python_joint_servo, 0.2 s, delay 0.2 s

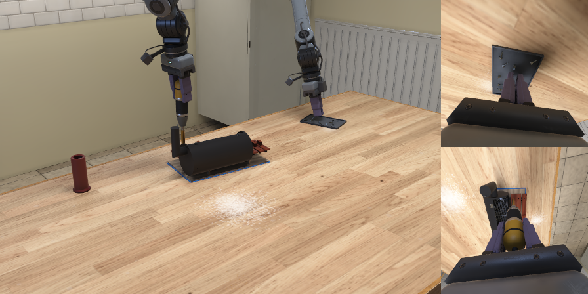R joints 56 77 -104 117 -45 -20 29, 264 -360 224, 0 12 -99, -100 0 0, 36. L joints -18 34 -37 91 0 -49 65, 250 266 34, 24 8 -97, -30 95 0, 8. Torso joints 665. Base. Camera 1437 -1178 647, -72 59 -38, 64 77 -1
right.servo_j([0.985, 1.352, -1.823, 2.037, -0.781, -0.342, 0.499])
right.gripper.move(0.036)
left.servo_j([-0.321, 0.586, -0.654, 1.583, 0.008, -0.852, 1.130])
left.gripper.move(0.008)
torso.move(0.665)
base.move(0.000, 0.000, 0.000)

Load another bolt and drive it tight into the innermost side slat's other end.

right.servo_j([0.989, 1.360, -1.819, 2.045, -0.788, -0.341, 0.501])
right.gripper.move(0.000)
left.servo_j([-0.320, 0.585, -0.655, 1.584, 0.008, -0.853, 1.130])
left.gripper.move(0.009)
